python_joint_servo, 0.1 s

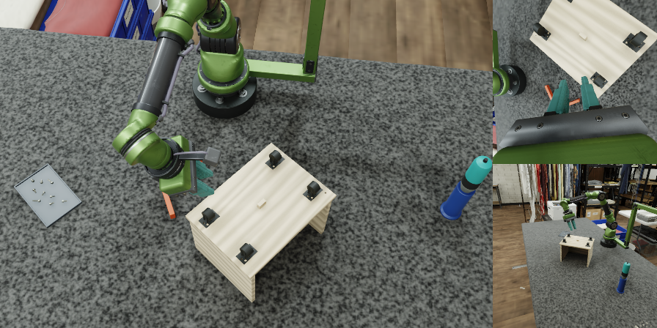R joints 1 25 -7 80 -14 113 32, 410 35 236, -23 38 -90, 96 22 -16, 26. Camera 894 192 1108, -52 -8 -85, -13 99 -1
arm.servo_j([0.010, 0.441, -0.128, 1.395, -0.247, 1.975, 0.556])
arm.gripper.move(0.026)

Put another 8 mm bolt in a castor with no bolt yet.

arm.servo_j([0.145, 0.546, -0.159, 1.330, -0.151, 2.009, 0.501])
